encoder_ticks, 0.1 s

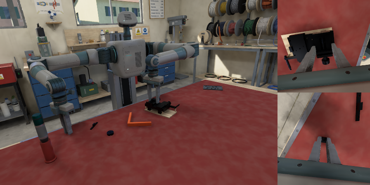R joints 86 94 -97 106 -93 80 76, 408 -630 13, 0 0 -100, 90 44 0, 16. L joints 91 5 -95 103 -89 85 22, 487 -98 61, -1 0 -100, -97 -24 1, 51. Torso joints 585. Base. Camera 1245 -705 481, -79 51 -35, 57 82 -7
3028,3113,948,3254,993,2953,2917,16,3089,2101,971,3215,1032,3015,2295,51,585,0,0,2048

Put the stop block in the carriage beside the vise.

3028,3113,948,3255,992,2954,2918,0,3090,2106,969,3226,1027,3015,2301,40,585,0,0,2048
